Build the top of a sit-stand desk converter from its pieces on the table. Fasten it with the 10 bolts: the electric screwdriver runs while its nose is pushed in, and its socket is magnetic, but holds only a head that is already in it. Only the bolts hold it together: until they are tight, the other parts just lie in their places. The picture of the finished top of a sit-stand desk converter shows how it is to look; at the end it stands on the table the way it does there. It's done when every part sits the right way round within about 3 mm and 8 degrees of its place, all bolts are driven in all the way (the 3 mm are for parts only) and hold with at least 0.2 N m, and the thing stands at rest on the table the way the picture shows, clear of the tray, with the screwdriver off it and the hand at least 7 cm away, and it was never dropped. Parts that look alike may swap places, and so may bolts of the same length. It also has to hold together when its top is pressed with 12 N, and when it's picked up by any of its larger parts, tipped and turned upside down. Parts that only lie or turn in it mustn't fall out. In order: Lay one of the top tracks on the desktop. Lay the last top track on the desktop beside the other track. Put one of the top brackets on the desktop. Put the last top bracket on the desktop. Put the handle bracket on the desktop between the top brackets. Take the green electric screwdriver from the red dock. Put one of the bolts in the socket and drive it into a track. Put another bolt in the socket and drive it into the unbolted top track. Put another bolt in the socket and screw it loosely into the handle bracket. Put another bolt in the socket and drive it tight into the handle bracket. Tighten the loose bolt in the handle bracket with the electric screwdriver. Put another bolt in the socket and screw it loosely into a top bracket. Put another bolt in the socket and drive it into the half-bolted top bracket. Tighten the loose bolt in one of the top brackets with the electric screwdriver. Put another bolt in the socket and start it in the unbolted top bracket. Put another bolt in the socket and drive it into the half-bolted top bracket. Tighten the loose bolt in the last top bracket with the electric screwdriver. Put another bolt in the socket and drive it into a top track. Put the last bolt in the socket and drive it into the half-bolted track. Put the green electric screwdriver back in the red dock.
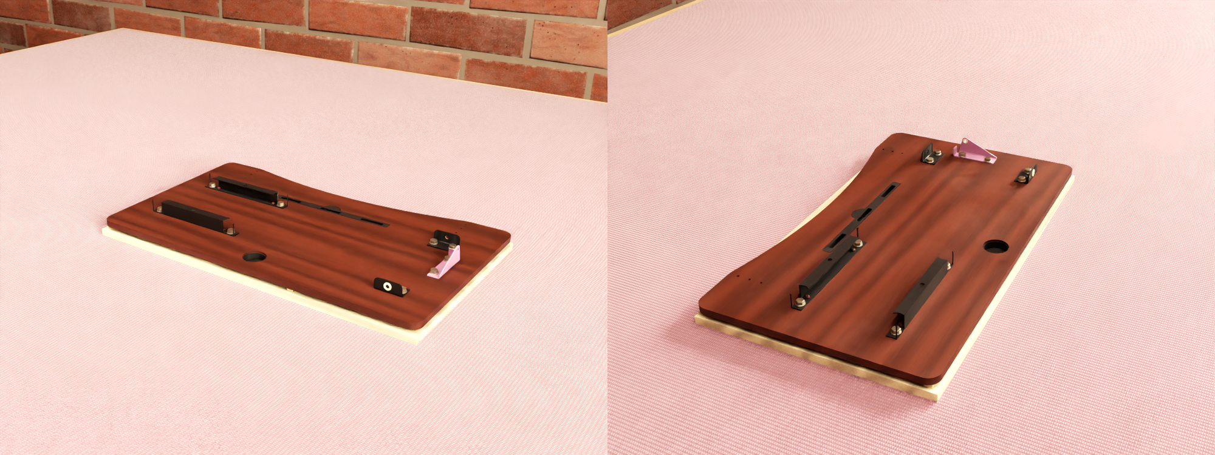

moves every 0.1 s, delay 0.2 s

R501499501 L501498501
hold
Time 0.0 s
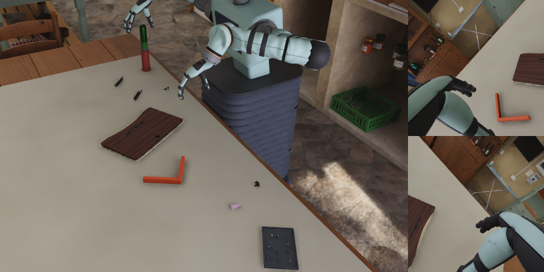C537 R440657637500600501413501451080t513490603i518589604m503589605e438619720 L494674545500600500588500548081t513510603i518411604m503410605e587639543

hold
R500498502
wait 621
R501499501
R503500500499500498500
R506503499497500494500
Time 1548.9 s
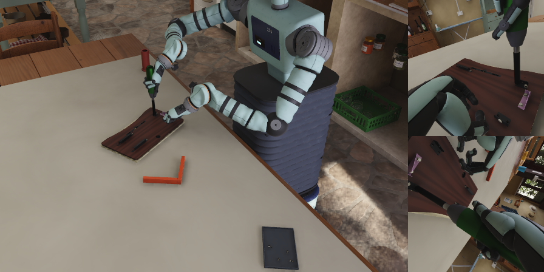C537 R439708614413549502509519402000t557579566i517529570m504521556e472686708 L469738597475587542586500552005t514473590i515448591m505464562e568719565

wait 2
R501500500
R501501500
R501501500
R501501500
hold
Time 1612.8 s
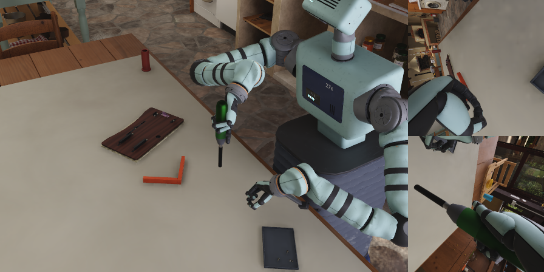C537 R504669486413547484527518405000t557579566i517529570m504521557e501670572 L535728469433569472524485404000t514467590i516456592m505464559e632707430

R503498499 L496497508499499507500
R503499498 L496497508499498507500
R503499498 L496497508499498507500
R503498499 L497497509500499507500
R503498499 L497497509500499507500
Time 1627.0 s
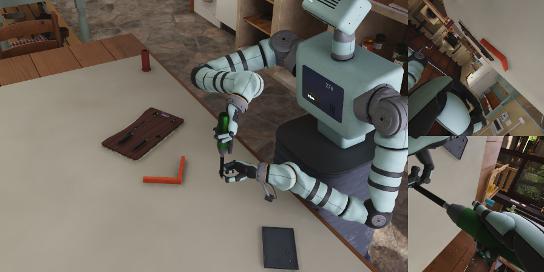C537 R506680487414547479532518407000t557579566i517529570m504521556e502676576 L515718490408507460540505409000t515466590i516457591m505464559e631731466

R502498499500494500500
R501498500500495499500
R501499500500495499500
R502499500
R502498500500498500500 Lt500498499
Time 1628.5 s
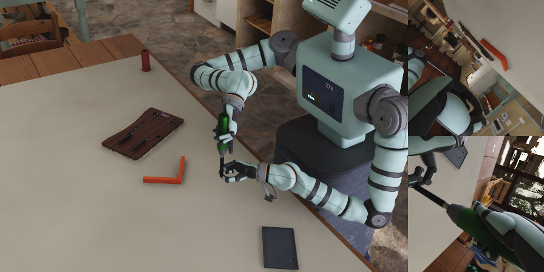C537 R506680486418548467545518413000t557579566i517529570m504521556e501677581 L515718490408507460540505409000t514466591i516457591m505464559e631731467

R502494500
R502493500
R501492501
R501491501
R502492501501500499500
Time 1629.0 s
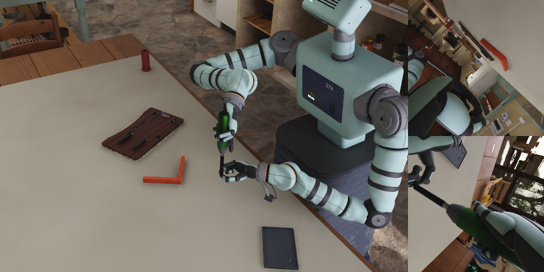C537 R506678485418547467545518413000t557579566i517529570m504521556e501676580 L515718490409507460540505409000t514466590i516457592m505464559e631731467

R502493501
R501493501
R501494501
hold
hold
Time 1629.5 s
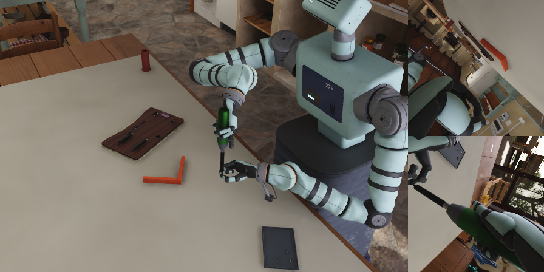C537 R506675486419548468545518413000t557579566i517529570m504521556e500673580 L515718490408507460540505409000t514466590i516457592m505464559e631731467

hold
hold
hold
hold
hold
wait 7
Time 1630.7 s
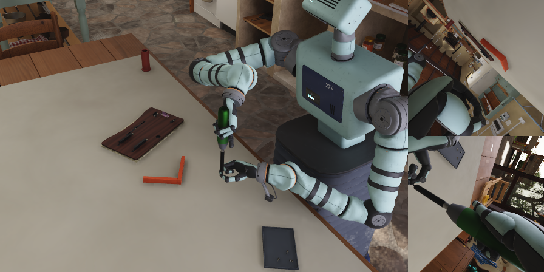C537 R506675486418548468545518413000t557579566i517529570m504521556e500673580 L515718490408507460540505409000t514466590i516457592m505464559e631731467

hold
hold
hold
hold
hold
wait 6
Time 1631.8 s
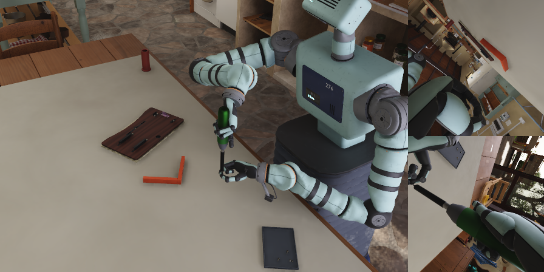C537 R506675486418548468545518413000t557579566i517529570m504521556e500673580 L515718490408507460540505409000t514466590i516457592m505464559e631731467

hold
hold
hold
hold
hold
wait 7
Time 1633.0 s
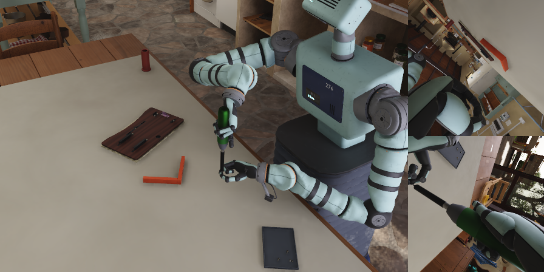C537 R506675486418548468545518413000t557579566i517529570m504521556e500673580 L515718490408507460540505409000t514466590i516457592m505464559e631731467

hold
hold
hold
hold
hold
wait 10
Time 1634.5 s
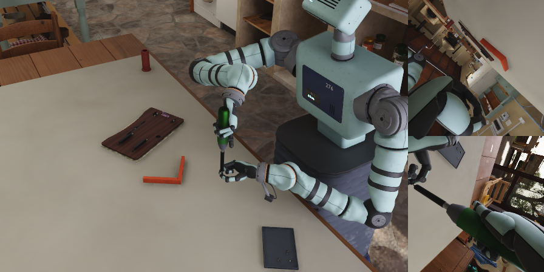C537 R506675486418548468545518413000t557579566i517529570m504521556e500673580 L515718490408507460540505409000t514466590i516457592m505464559e631731467

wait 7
Li501502499
L506497500t501493496i501507496m500500499
R501497502 L513495500t502489494i502510493
R501497502500501500500 L519492496501500500500t502492495i500507494
R501497502 L522490491503500499500t501501499i498498499m500500502
R500497502500501500500 L518488482507500498500t501507501i498491500m500500503
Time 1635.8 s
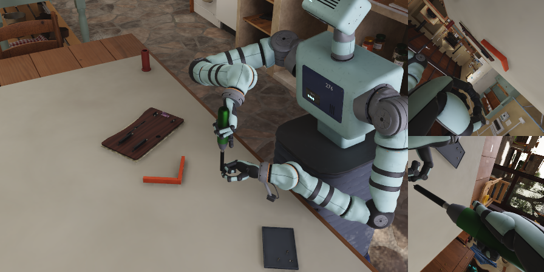C537 R506675486419548468545518413000t557579566i517529570m504521556e500673580 L517717490408507460540505409000t514465590i518459591m505464559e633731466

R499498504500502500500 L511486474510500497500t501509502i498490501m500500503e508491478
R498499505500503500500 L500484467513500496500t501507501
R496499507500503499500 L491484462516499495500t500504500
R494500509500503499500 L486484459517498495500t500501500
R493501510500504500500 L484484458517498494500
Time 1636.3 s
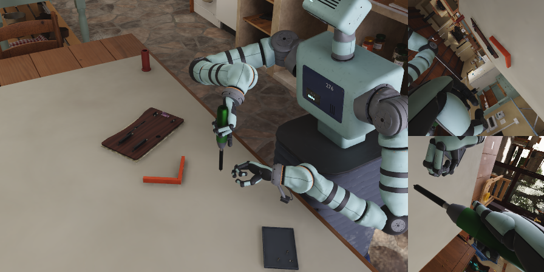C537 R505675487417548470542518411000t557579566i517529570m504521556e500673581 L524711478409518463540517410003t515472591i515449591m505464562e639727455

R492502512500505500500 L485484459517498494500
R491503513500506500500 L486484459517498494500
R490504515500506500500 L488483459516497494500
R489505517500506500500 L491480459516496494500e491474476
R487506518500506500500 L496476461516496494500
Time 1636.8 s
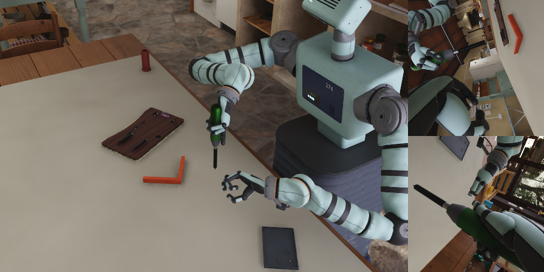C537 R500677493415548477535518408000t557579566i517529570m504521556e500674586 L516704455413540470546541421004t515473591i515448592m505464562e632714437

R487507518500507499500 L500474463516495493500
R487507518500507499500 L503473465515495492500
R487508518501506500500 L506472467515495493500
R487508517501506500500 L506478477515494493500
R487508516500506500500 L504486489515494492500
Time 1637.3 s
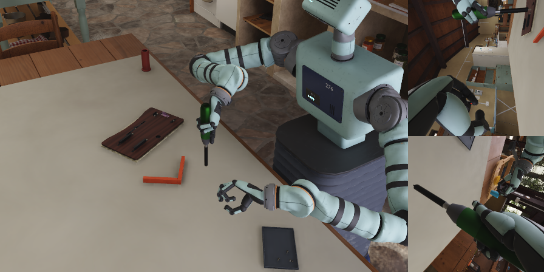C537 R492682503413548487523517404000t557579566i517529570m504521556e500676595 L514692434422559479558555441004t515473591i515448592m505464562e630698424

R489508515500506500500 L501497505515493492500
R490508514500505500500 L499507520514493492500
R492508512500504499500 L498515531514493491500e485520512
R494507510500504499500 L498519538514492491500
R495507509500503500500 L497521540513492491500
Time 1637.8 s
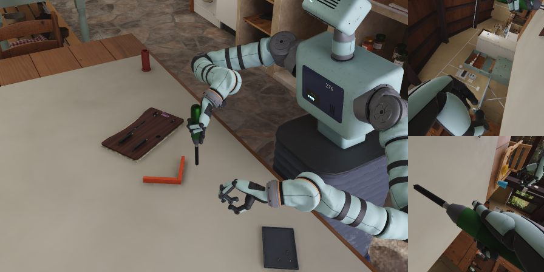C537 R485687511412547497513518403000t557579566i517529570m504521556e502679602 L515688431434575490573559466004t515473591i515448592m505464562e629693421

R496506507500502500500 L497521540513492491500
R498505505 L497521540513492490500
R499504503500501500500 L498521539513492490500
R500503502 L498520539512492490500
R501503502500501499500 L498520539512491489500
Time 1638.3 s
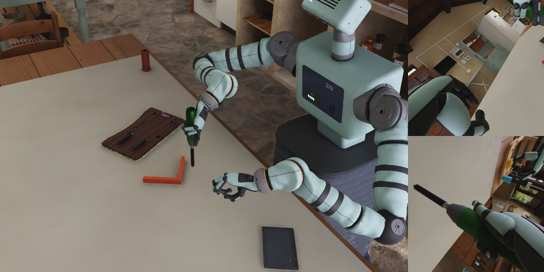C537 R482692515412548501508518402000t557579566i517529570m504521556e503681606 L514701453450586502586550492004t515473591i515448592m505464562e619706431

R501502502 L498520539512491489500
R501500501 L498521539511491489500
R501499500 L498521539510491488500
R501499500 L498521539510491488500
L498521537510492488500
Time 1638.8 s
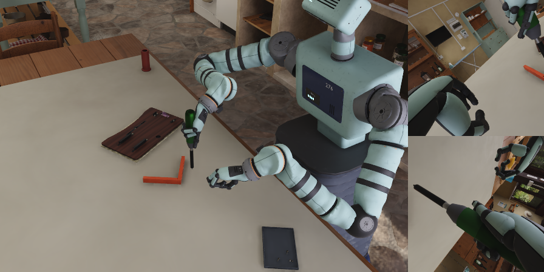C537 R481694516412548502507518402000t557579566i517529570m504521556e504682607 L512714475467593516594530517004t515473591i515448592m505464562e608716446

L498521534509492489500
L498520529507493491500e489505523
R502498500 L499518521505495493500e492500509
L501513512503497496500
L502508505
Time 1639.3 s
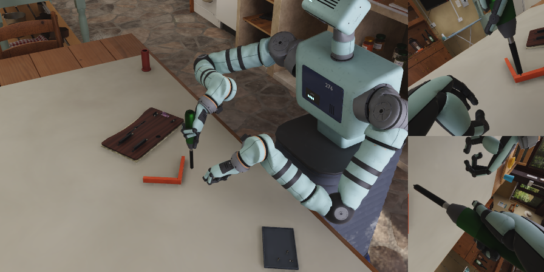C537 R481695516412548502507518402000t557579566i517529570m504521556e504682607 L511726494484595528593505535004t515473591i515448592m505464562e600721462

L501503501
hold
hold
hold
hold
B499498500
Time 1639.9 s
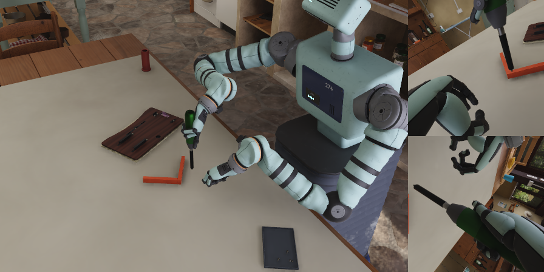C537 R481695516412548502507518402000t557579566i517529570m504521556e504682607 L510731498487594530593501538004t515473591i515448592m505464562e599722463

B498492500
B495483500
B492473499
B490464499
B488455499
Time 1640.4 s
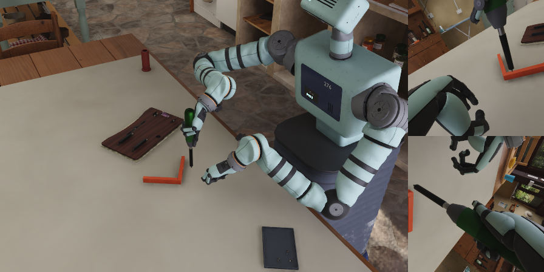C537 R480695520412548503507519402000t557579566i517529570m504521556e503682611 L509731502486594531593501538004t515473591i515448592m505464562e598722467

B485449499
B484444499
L502498501 B483440499
B482437499
B482436499
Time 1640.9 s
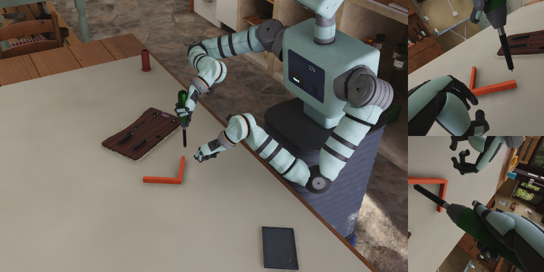C537 R473695549412548503507518402000t557579566i517529570m504521556e497682637 L502731531487594531593501537004t515473591i515448592m505464562e592722493

B482437499
B482439499
B484443499
B486449499
B487456499
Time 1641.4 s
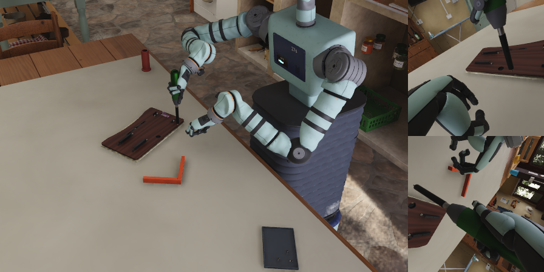C537 R465695586412548503506518402000t557579566i517529570m504521556e489682673 L494731567487594530593501537004t515473591i515448592m505464562e583722528

R502497497500500500500 B489463499
R503497498 B492471499
B495481499
B497491500
hold
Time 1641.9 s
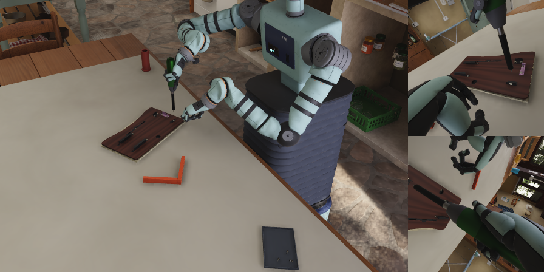C537 R460695607412548503506517402000t557579566i517529570m504521556e484682696 L489731589487594530593501537004t515473591i515448592m505464562e578722552

hold
hold
hold
hold
hold
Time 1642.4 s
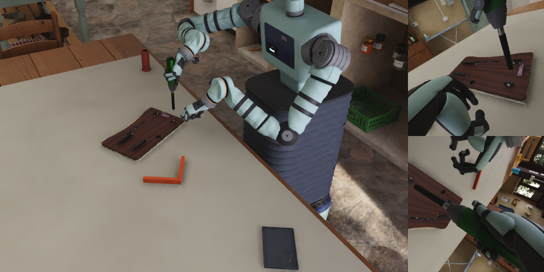C537 R460695608412548503506518402000t557579566i517529570m504521556e484682699 L489731589487594531593501537004t515473591i515448592m505464562e577722554

hold
hold
hold
hold
hold
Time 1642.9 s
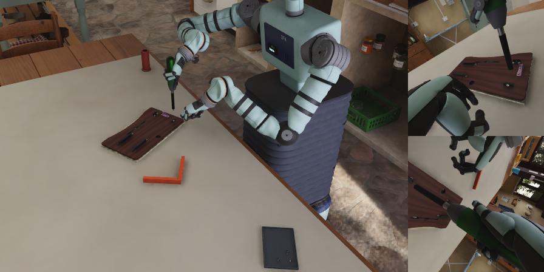C537 R460695608412548503506518402000t557579566i517529570m504521556e484682699 L489731590487594531593501537004t515473591i515448592m505464562e577722554

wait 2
R502498500 L501499500
R502500500 L501501500
R501502499 L501504499
R501504498 L501508498
R501506498500499500500 L501510498500499500500
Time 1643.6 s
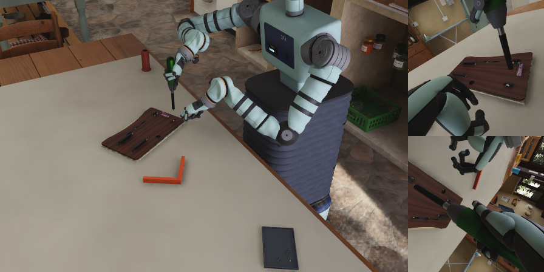C537 R460695608412548503506518402000t557579566i517529570m504521556e484683699 L489732590487594531593501537004t515473591i515448592m505464562e577722554

R501507498 L501510498
R501507498 L501509499
R502507498500499499500 L501506499
R502505498 L501502499
R501503499
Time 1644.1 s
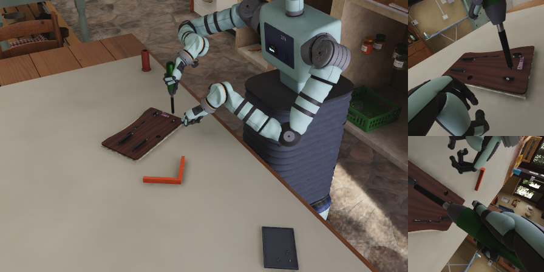C537 R459700607412547503507518402000t557579566i517529570m504521556e485685699 L489737589487594531593501538004t515473591i515448592m505464562e580723554

hold
hold
hold
hold
hold
hold
